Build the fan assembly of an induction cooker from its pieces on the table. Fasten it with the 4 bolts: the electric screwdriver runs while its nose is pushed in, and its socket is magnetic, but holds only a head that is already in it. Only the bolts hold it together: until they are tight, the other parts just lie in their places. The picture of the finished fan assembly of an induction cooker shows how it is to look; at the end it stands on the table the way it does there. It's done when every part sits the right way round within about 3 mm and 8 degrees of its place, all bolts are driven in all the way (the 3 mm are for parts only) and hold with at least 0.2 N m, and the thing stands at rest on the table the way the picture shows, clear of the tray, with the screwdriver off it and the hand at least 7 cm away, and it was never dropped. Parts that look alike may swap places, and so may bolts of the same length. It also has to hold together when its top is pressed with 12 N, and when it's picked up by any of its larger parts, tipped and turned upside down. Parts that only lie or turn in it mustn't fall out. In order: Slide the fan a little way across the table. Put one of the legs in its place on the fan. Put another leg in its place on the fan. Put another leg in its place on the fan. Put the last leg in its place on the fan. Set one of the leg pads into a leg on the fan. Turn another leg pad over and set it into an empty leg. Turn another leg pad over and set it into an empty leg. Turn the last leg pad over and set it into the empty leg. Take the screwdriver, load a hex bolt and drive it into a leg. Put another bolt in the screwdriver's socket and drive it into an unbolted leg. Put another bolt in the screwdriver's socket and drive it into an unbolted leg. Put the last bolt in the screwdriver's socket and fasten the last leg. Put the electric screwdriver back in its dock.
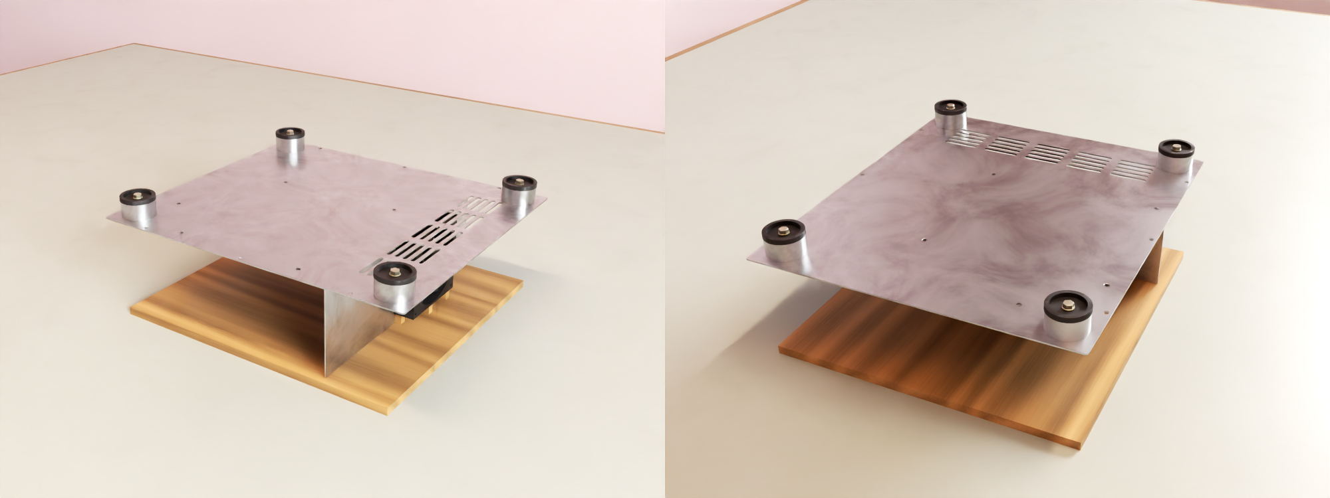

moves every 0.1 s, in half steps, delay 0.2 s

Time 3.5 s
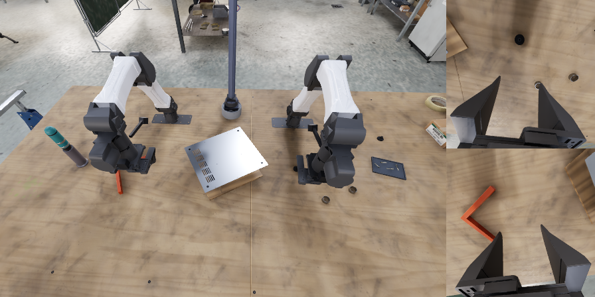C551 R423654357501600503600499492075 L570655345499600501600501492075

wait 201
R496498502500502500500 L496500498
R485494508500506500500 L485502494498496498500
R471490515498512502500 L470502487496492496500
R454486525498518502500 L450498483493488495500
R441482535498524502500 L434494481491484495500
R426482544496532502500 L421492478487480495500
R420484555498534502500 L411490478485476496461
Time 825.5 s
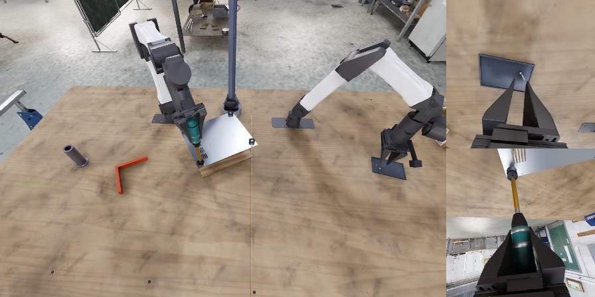C551 R475623354530572438591499542033 L654671363503600497404504528022

hold
hold
hold
hold
hold
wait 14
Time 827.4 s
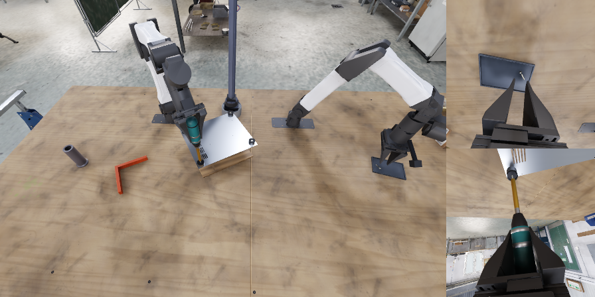C551 R475623354530572438591499542033 L654671363503600497404504528022

hold
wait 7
L502494502500498498503
L502496502500500500500
L502496502500500500496
hold
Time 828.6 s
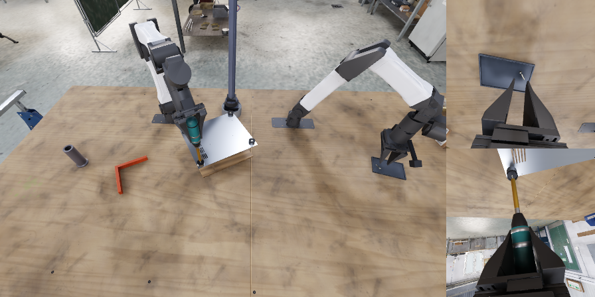C551 R475623354530572438591499542033 L654671363503600498404504528025

L502504502
L503518506500502500500
L499530508500504500500
L499536510
L497538508502504502500
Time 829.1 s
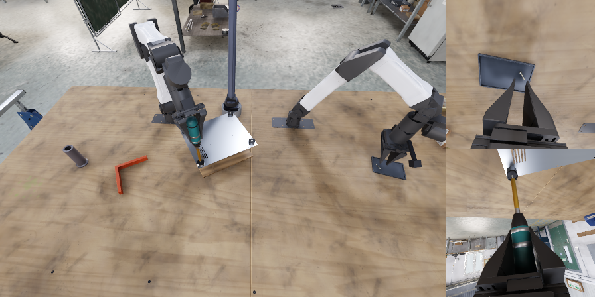C551 R475623354530572438591499542033 L654672363504600497404504529021

L499534506
L498528504
L498522504
hold
hold
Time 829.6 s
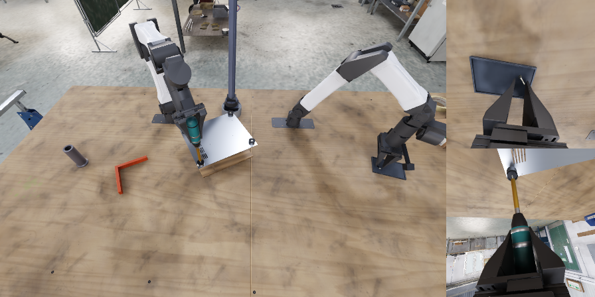C551 R475623354530572438591499542033 L654678364504600497405505531021

hold
L500512504500500502494
hold
L498512504502500502495
R510470485487500491500
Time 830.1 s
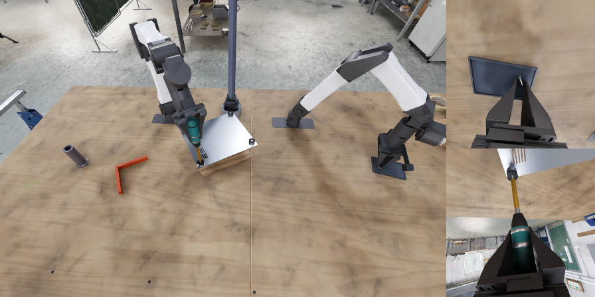C551 R475623354530572438591499542033 L654678364504600497405505531015

L498510504502500502497
hold
L498510504502500502497
hold
hold
